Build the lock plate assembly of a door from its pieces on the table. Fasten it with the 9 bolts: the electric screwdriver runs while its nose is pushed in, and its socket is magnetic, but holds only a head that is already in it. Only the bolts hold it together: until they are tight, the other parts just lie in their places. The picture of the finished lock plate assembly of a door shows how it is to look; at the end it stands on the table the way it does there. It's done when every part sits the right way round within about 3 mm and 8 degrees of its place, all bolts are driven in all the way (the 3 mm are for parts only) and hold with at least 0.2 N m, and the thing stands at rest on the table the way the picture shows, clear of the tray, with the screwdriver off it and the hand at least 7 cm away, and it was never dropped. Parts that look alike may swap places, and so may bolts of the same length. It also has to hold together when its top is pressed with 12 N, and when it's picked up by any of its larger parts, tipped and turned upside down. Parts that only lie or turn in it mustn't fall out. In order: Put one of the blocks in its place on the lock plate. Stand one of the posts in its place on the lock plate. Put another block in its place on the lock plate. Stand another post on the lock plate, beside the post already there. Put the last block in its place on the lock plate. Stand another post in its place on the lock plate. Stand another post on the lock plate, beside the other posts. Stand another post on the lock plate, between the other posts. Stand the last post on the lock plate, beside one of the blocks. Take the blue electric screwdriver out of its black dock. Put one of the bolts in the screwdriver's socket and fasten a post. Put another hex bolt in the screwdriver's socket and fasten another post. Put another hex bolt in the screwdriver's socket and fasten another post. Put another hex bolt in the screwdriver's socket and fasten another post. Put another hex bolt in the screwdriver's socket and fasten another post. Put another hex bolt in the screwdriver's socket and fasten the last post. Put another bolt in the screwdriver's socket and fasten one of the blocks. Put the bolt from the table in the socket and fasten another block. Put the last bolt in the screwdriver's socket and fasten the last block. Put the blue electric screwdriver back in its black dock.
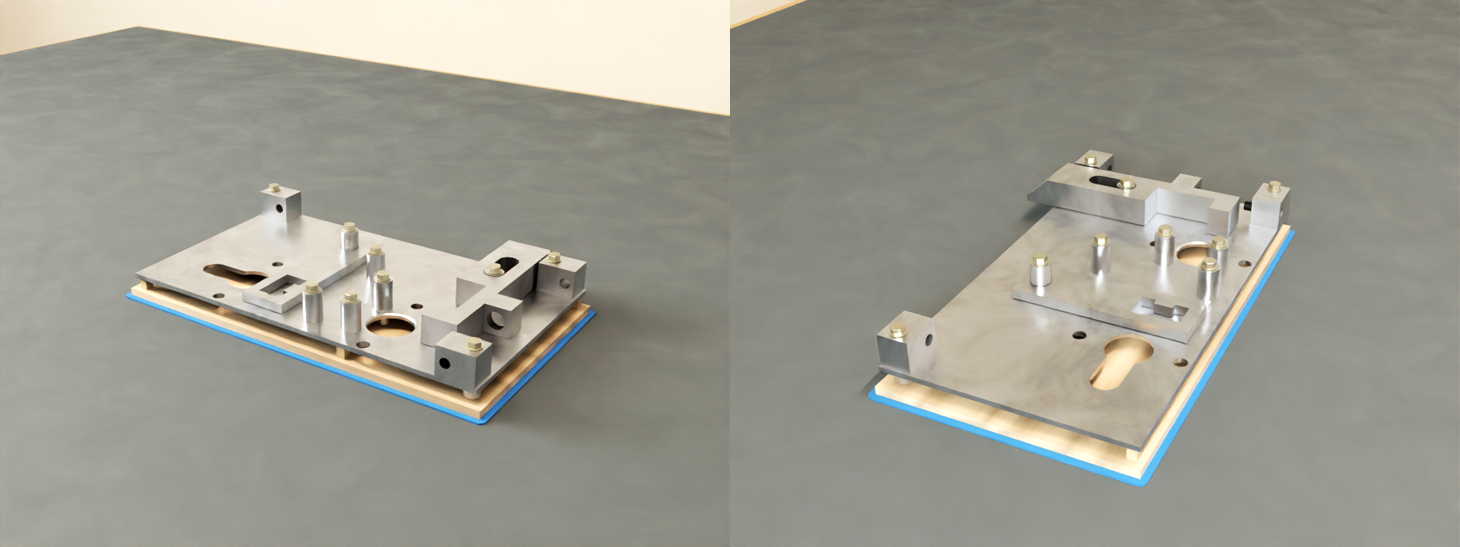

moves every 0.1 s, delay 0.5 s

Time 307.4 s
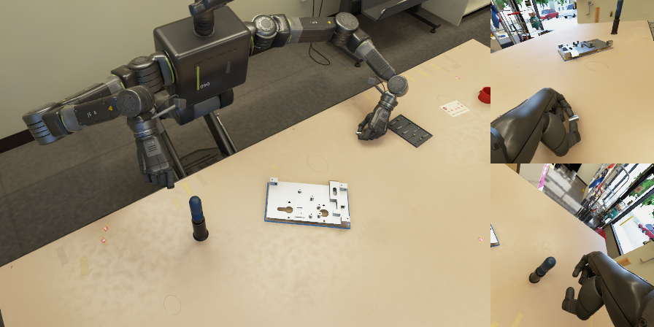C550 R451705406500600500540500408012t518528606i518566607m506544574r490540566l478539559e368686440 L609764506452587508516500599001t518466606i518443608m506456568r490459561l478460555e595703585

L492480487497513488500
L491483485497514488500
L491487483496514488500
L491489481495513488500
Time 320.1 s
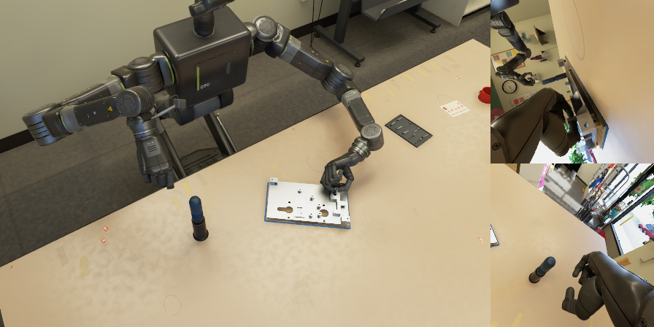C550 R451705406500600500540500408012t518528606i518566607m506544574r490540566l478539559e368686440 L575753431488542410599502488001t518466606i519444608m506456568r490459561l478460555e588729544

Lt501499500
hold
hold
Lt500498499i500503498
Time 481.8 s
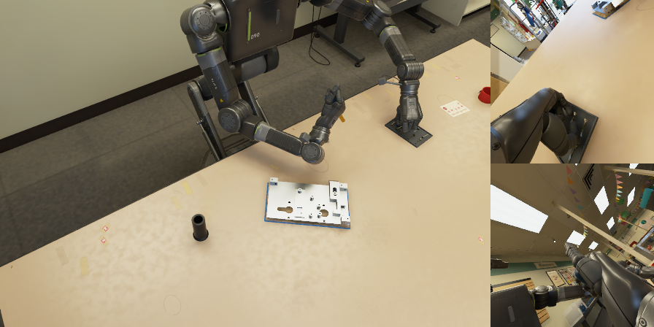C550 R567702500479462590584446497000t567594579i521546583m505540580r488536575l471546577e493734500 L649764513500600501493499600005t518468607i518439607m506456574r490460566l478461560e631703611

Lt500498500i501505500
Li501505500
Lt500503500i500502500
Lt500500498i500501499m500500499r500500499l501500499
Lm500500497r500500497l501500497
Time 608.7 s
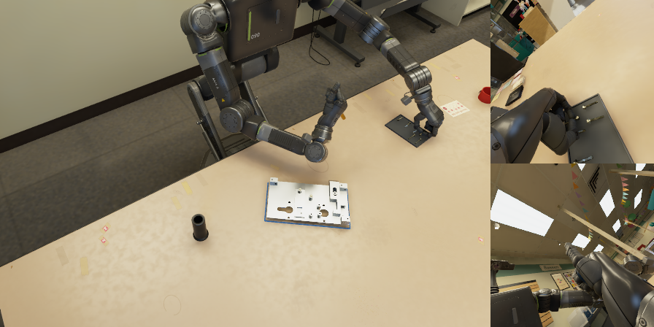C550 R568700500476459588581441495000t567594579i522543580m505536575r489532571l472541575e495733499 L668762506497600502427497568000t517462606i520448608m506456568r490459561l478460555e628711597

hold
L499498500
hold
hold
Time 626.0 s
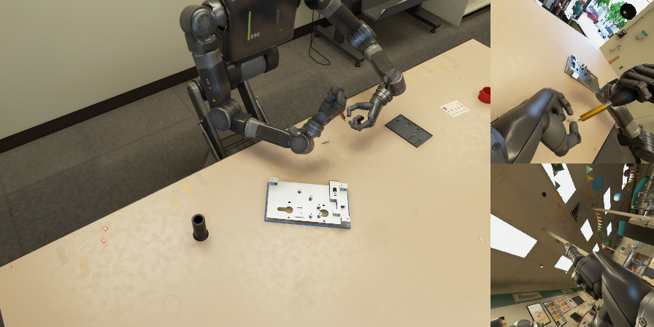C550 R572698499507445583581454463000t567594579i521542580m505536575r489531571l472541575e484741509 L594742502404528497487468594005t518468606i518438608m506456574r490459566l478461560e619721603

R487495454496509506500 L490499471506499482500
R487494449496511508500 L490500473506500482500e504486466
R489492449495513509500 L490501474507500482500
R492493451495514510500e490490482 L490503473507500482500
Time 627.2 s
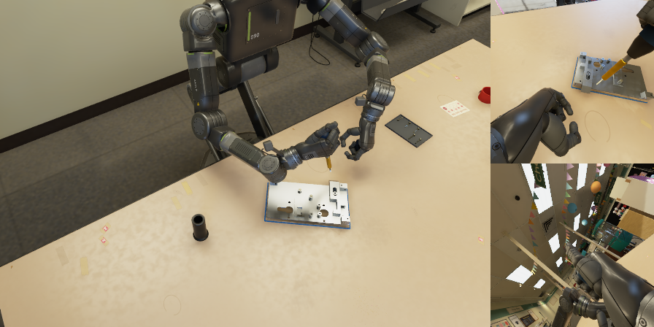C550 R565695449556467576571472435000t567594579i521542580m505536575r489531571l472541575e471731486 L584747466441580512465461585005t518468606i518438608m506456574r490459566l478461560e617709559

R507513486499507508500
R504513495499504504500
R502510500e499500500
R501505503
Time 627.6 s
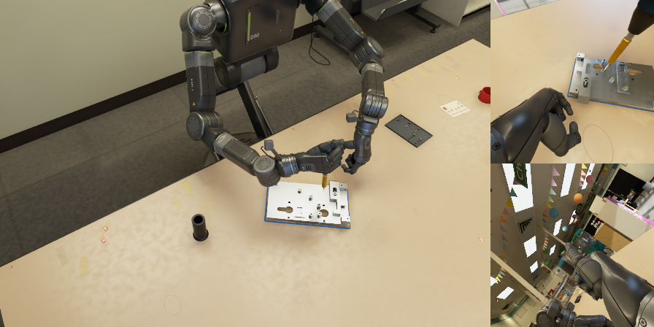C550 R569698433574481564561482423000t567594579i521542580m505536575r489531571l472541575e468726480 L581751458445583514463461584005t518468606i518438608m506456574r490459566l478461560e612707550

R500499501499500501500
hold
hold
R500499502500500501500
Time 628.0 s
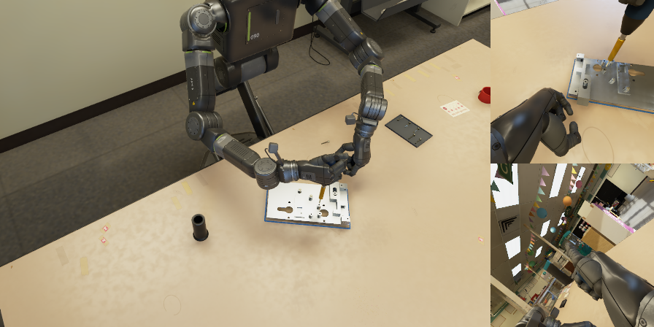C550 R571704429580486559557485419000t567594579i521542580m505536575r489531570l472541575e469725479 L581751458445583514463461584005t518468606i518438608m506456574r490459566l478461560e611708550

hold
hold
hold
hold
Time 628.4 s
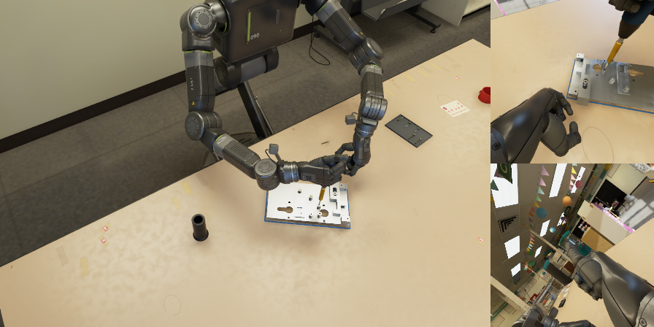C550 R571704429580487559557485419000t567594579i521542580m505536575r489531570l472541575e468725479 L581751458445583514463461584005t518468606i518438608m506456574r490459566l478461560e611708550

hold
hold
hold
hold
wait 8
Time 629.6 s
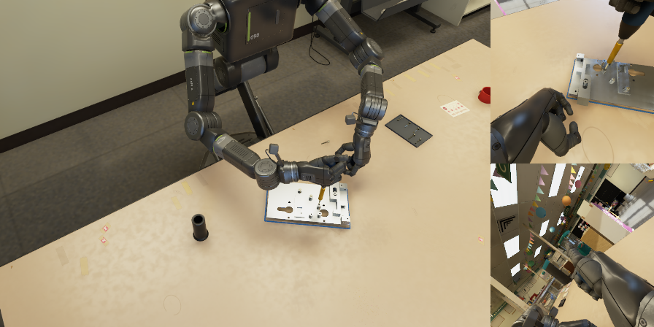C550 R571704429580487559557486419000t567594579i521542580m505536575r489531570l472541575e468725479 L581751458445583514463461584005t518468606i518438608m506456574r490459566l478461560e611708550

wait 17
R500500501
R500501501
R500502501
R500501501
R500501501
Rr500501495
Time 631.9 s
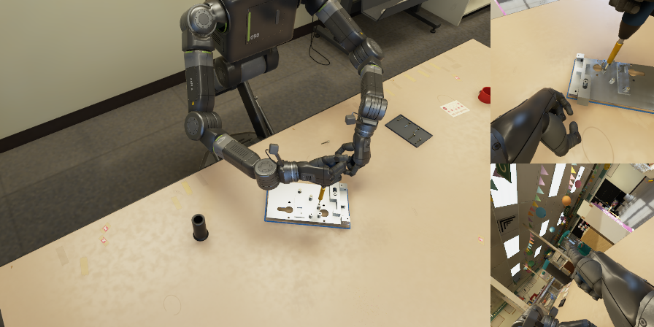C550 R571704429580487559557486419000t567594579i521542579m505536575r489531570l472541575e468725479 L581751458445583514463461584005t518468606i518438608m506456574r490459566l478461560e611708550

hold
R500500501
hold
hold
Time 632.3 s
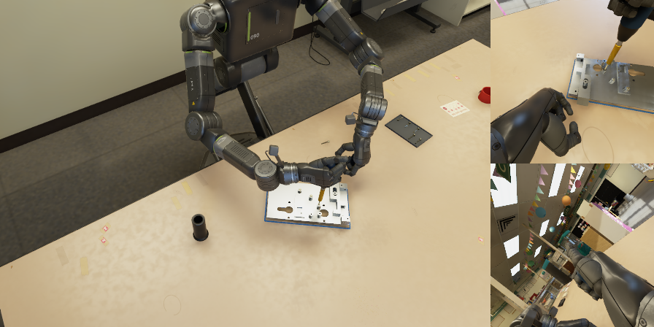C550 R571706429580487559557486419000t567594579i521542579m505536575r489531570l472541575e468725479 L581751458445583514463461584005t518468606i518438608m506456574r490459566l478461560e611708550

hold
R499500501
hold
hold
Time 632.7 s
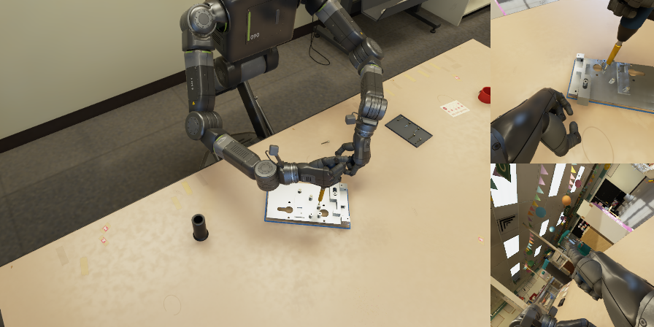C550 R571706429580487559557486419000t567594579i521542579m505536575r489531570l472541575e468725479 L581751458445583514463461584005t518468606i518438608m506456574r490459566l478461560e611708550

hold
hold
hold
hold
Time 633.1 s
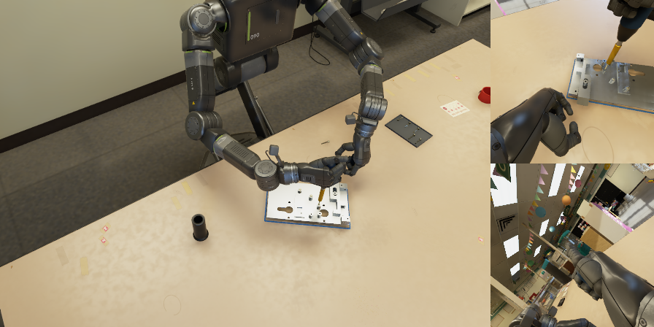C550 R571706429580487559557486419000t567594579i521542579m505536575r489531570l472541575e468725479 L581751458445583514463461584005t518468606i518438608m506456574r490459566l478461560e611708550

hold
hold
hold
hold
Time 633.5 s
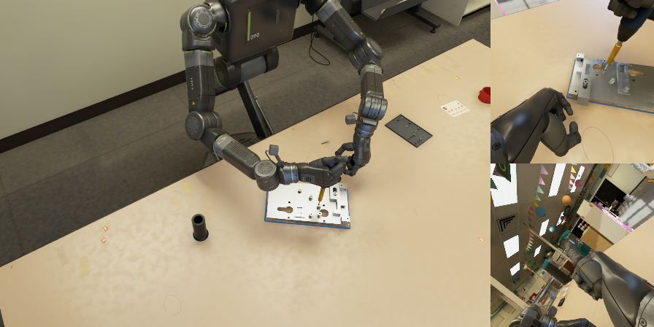C550 R571706429580487559557485419000t567594579i521542579m505536575r489531570l472541575e468725479 L581751458445583514463461584005t518468606i518438608m506456574r490459566l478461560e611708550

hold
hold
hold
hold
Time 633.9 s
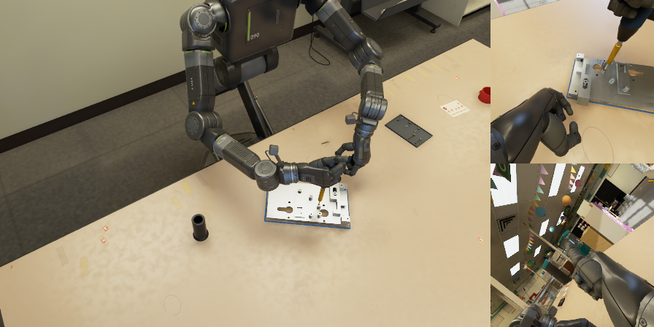C550 R571706429580487559557485419000t567594579i521542579m505536575r489531570l472541575e468725479 L581751458445583514463461584005t518468606i518438608m506456574r490459566l478461560e611708550

hold
hold
hold
hold
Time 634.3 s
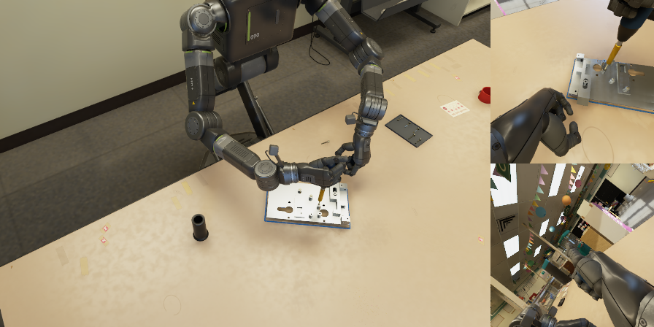C550 R571706429580487559557485419000t567594579i521542579m505536575r489531570l472541575e468725479 L581751458445583514463461584005t518468606i518438608m506456574r490459566l478461560e611708550

hold
hold
hold
hold
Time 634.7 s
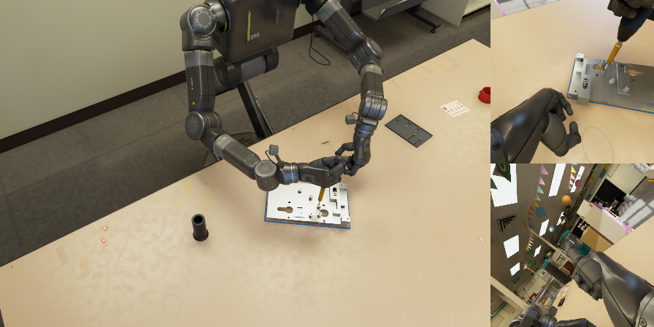C550 R571706429580487559557485419000t567594579i521542579m505536575r489531570l472541575e468725479 L581751458445583514463461584005t518468606i518438608m506456574r490459566l478461560e611708550

hold
hold
hold
R500498501
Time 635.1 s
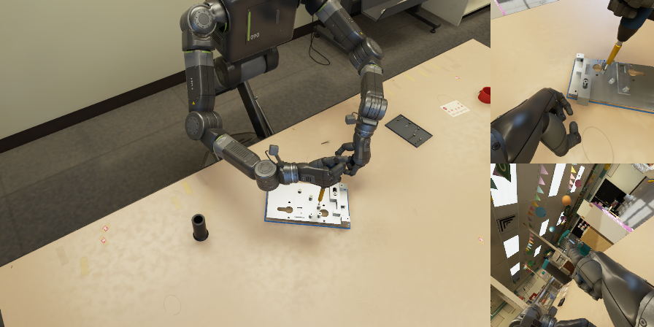C550 R571706429580487559557485419000t567594579i521542579m505536575r489531570l472541575e468725479 L581751458445583514463461584005t518468606i518438608m506456574r490459566l478461560e611708550

R500495501
R500495502
R501495502
hold
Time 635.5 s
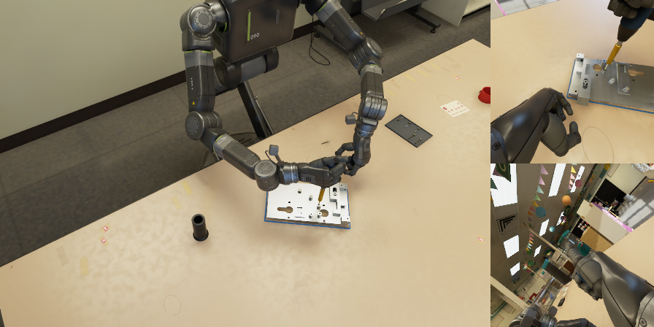C550 R571706429580487559557485419000t567594579i521542579m505536575r489531570l472541575e468725479 L581751458445583514463461584005t518468606i518438608m506456574r490459566l478461560e611708550

R501498502
hold
hold
R499499501
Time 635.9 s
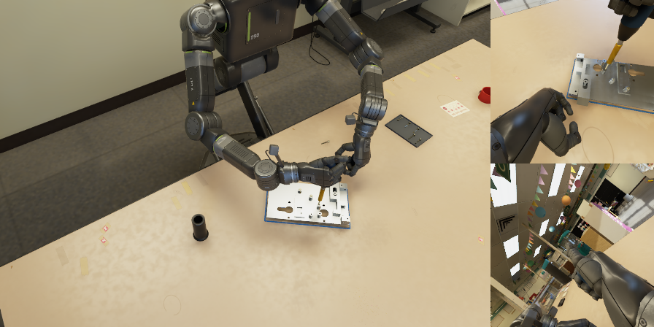C550 R571705429580487559557486419000t567594579i521542579m505536575r489531570l472541575e468725479 L581751457445583514463461584005t518468606i518438608m506456574r490459566l478461560e611708550

R499500501
R499501501
R500500501
R500500501
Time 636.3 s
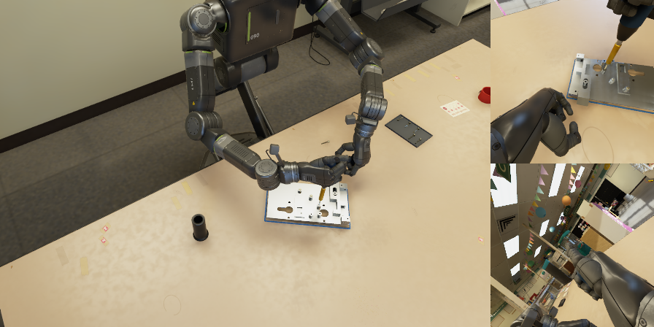C550 R572705429580487559557486419000t567594579i521542579m505536575r489531570l472541575e468725479 L581751458445583514463461584005t518468606i518438608m506456574r490459566l478461560e611708550

hold
R500499501
hold
hold
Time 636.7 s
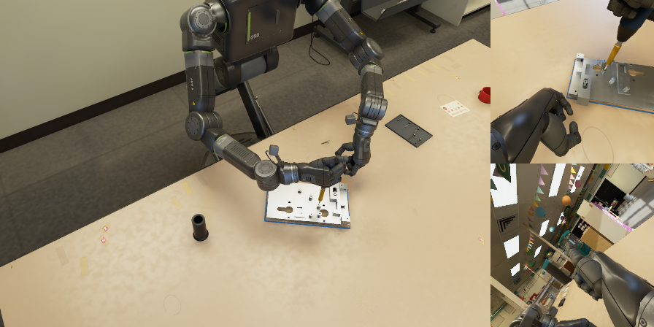C550 R571706429580487559557486419000t567594579i521542579m505536575r489531570l472541575e468725479 L581751458445583514463461584005t518468606i518438608m506456574r490459566l478461560e611708550

hold
hold
hold
hold
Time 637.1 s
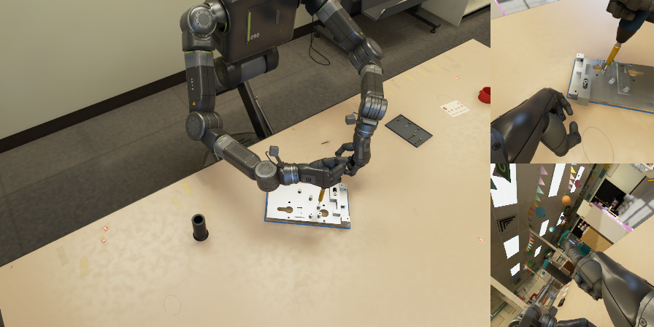C550 R572706429580487559557486419000t567594579i521542579m505536575r489531570l472541575e469726480 L581751458445583514463461584005t518468606i518438608m506456574r490459566l478461560e611708550

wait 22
R500499501
R500501501
R500502501
R500503501
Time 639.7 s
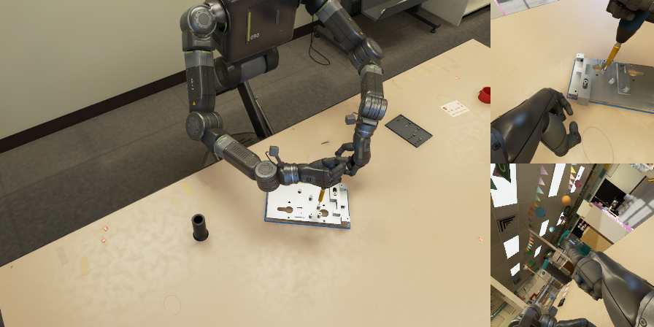C550 R572706429580487559557486419000t567594579i521542579m505536575r489531570l472541575e469726480 L581751458445583514463461584005t518468606i518438608m506456574r490459566l478461560e611708550

R500503502
R500504502
R500503502
R500502502
R500501502
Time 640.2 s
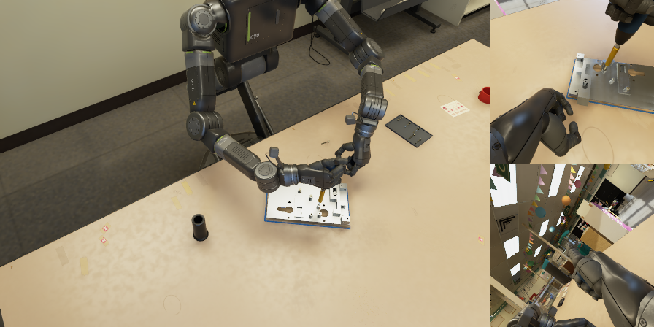C550 R572707429580487559557486419000t567594579i521542579m505536575r489531570l472541575e469726480 L581751458445583514463461584005t518468606i518438608m506456574r490459566l478461560e611708550

R500501501
R500501501
R500501501
hold
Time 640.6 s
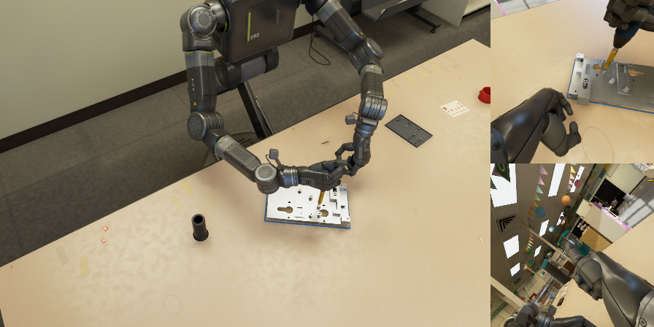C550 R572710429580487559557486419000t567594579i521542579m505536575r489531570l472541575e470726481 L581751458445583514463461584005t518468606i518438608m506456574r490459566l478461560e611708550

R500500501
hold
hold
hold
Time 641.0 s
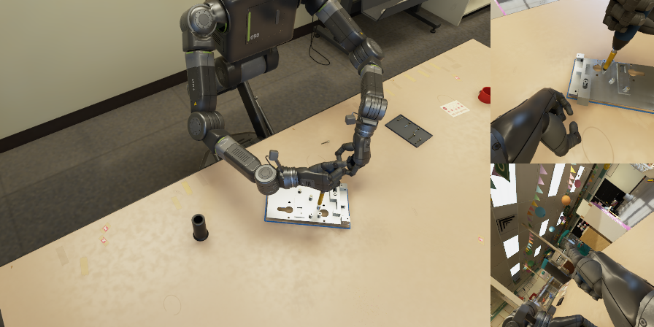C550 R572711429580487559557486419000t567594579i521542579m505536575r489531570l472541575e470727481 L581751458445583514463461584005t518468606i518438608m506456574r490459566l478461560e611708550

hold
hold
hold
R499500501
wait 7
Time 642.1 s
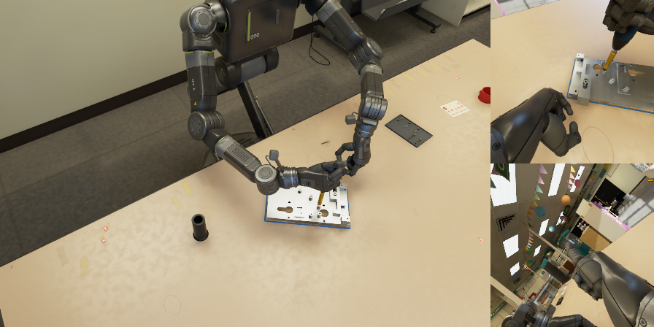C550 R572711429580487559557485419000t567594579i521542579m505536575r489531570l472541575e470727481 L581751458445583514463461584005t518468606i518438608m506456574r490459566l478461560e611708550

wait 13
R500500501
R501499502
R501498503
R501498503
R500498503
R500498504
Ri500499495
R501498502
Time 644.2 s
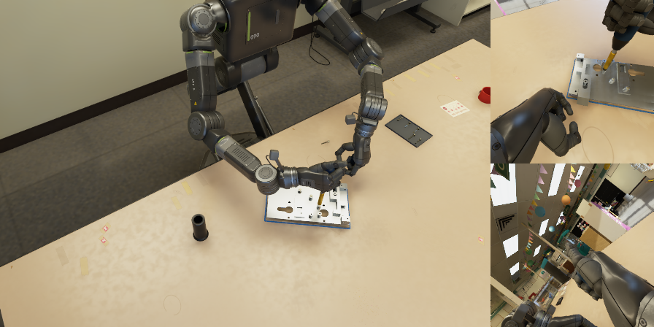C550 R572711430580487559557486419000t567594579i521542579m505536575r489531570l472541575e470727481 L581751458445583514463461584005t518468606i518438608m506456574r490459566l478461560e611708550

hold
R500498500
hold
R499498500
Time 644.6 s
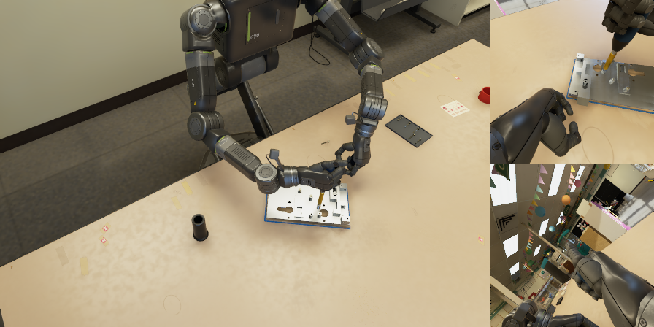C550 R572711430580487559557485419000t567594579i521541579m505536575r489531570l472541575e470727481 L581751458445583514463461584005t518468606i518438608m506456574r490459566l478461560e611708550

R499498500
hold
R500499501
R500499501
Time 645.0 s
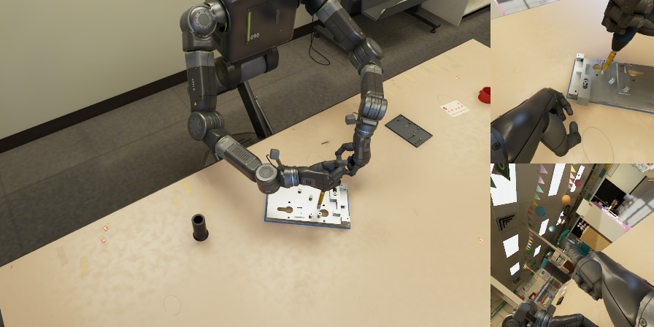C550 R572711430580487559557485419000t567594579i521541579m505536574r489531570l472541575e470727481 L581751458445583514463461584005t518468606i518438608m506456574r490459566l478461560e611708550

hold
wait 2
Re523510516
hold
Ri501499495
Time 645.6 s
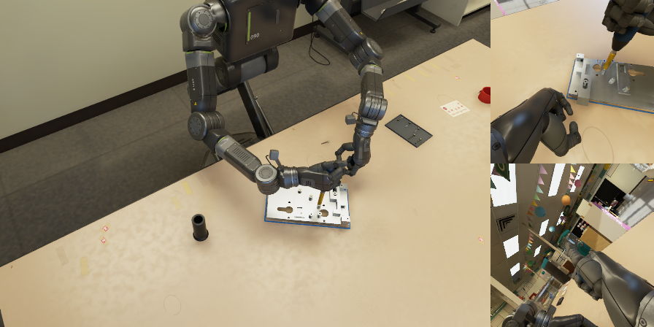C550 R572711430580487559557486419000t567594579i521541579m505536574r489531570l472541575e470727481 L581751458445583514463461584005t518468606i518438608m506456574r490459566l478461560e611708550

hold
hold
Rm500501494
Ri500499495
hold
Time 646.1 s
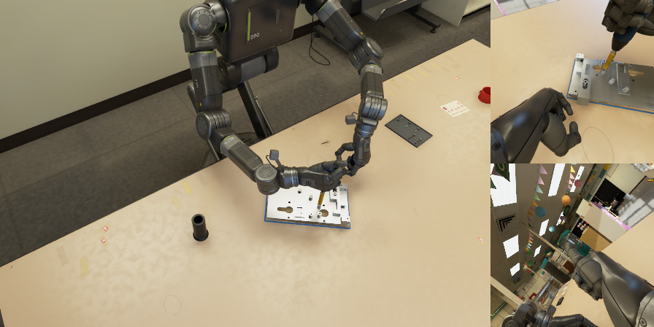C550 R572711430580487559557486419000t567594579i521541579m505536574r489531570l472541575e476729485 L581751458445583514463461584005t518468606i518438608m506456574r490459566l478461560e611707550

hold
Rr500501495
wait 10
R499498500
hold
R499498499
hold
R499498500
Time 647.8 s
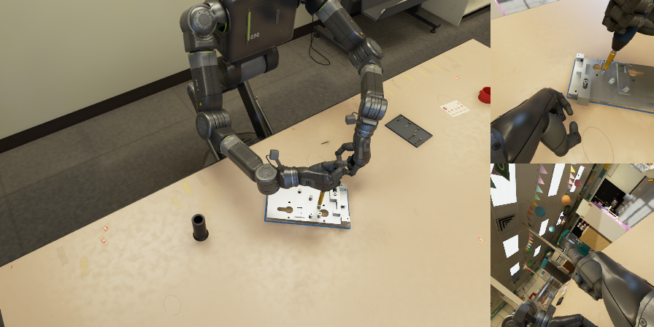C550 R572711430580487559557486419000t567594579i522541579m505536574r489531570l472541575e476729485 L581751458445583514463461584005t518468606i518438608m506456574r490459566l478461560e611707550

hold
hold
R500499502
R501499503
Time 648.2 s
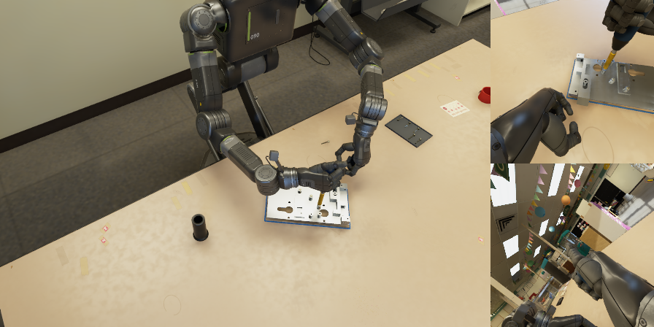C550 R572711429580487559557486419000t567594579i522541579m505536574r489531570l472541575e476729485 L581751458445583514463461584005t518468606i518438608m506456574r490459566l478461560e611707550

R501499503
R500499503
hold
hold
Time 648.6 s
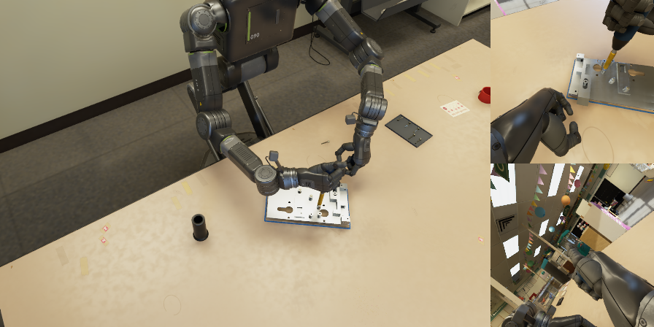C550 R572711429580486559557486419000t567594579i522541579m505536574r489531570l472541575e476729485 L581751458445583514463461584005t518468606i518438608m506456574r490459566l478461560e611707550

R500499501
hold
hold
hold
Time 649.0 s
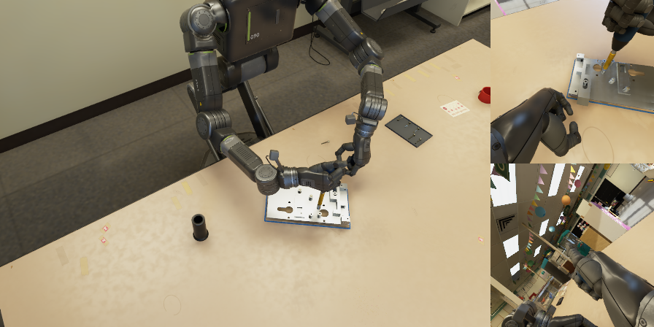C550 R572711430580487559557485419000t567594579i522541579m505536574r489531570l472541575e476730485 L581751458445583514463461584005t518468606i518438608m506456574r490459566l478461560e611707550

Re517504510
hold
hold
hold
hold
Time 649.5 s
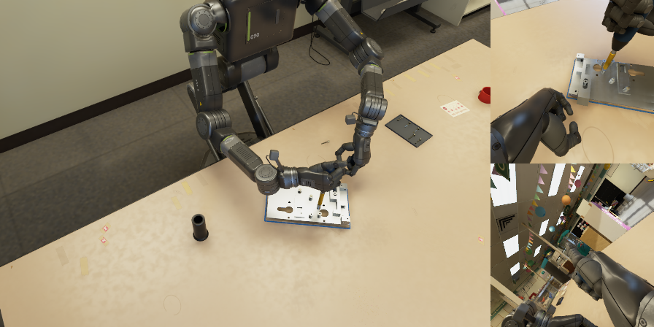C550 R572711430580487559557485419000t567594579i522541579m505536574r489531570l472541575e476729485 L581751458445583514463461584005t518468606i518438608m506456574r490459566l478461560e611707550

hold
hold
hold
hold
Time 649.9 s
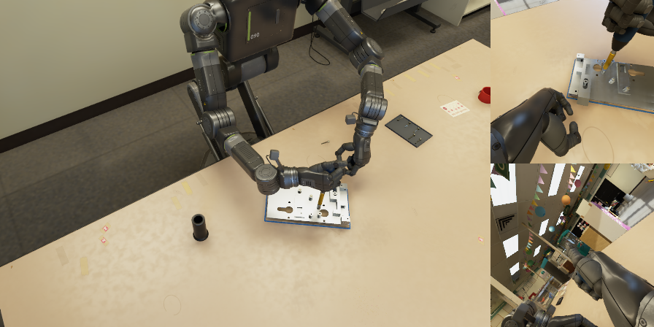C550 R572711430580487559557485419000t567594579i522540578m505536574r489531570l472541575e480731488 L581751458445583514463461584005t518468606i518438608m506456574r490459566l478461560e611707550

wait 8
R500500501
R500501501
R499503501i500499495
hold
R500503501
hold
R499503501
R499503501
hold
